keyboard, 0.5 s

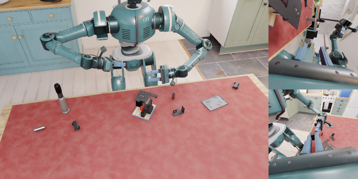R -77 729 1010, 88 33 36, 44 -26 -86, 11. L 82 852 1045, -99 15 -5, -15 -98 9, 42. Base. Camera 1029, -1 68 74, 100 1 0

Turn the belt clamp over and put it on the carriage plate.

R> d77 f80 w15 i9 e6 l6 x11
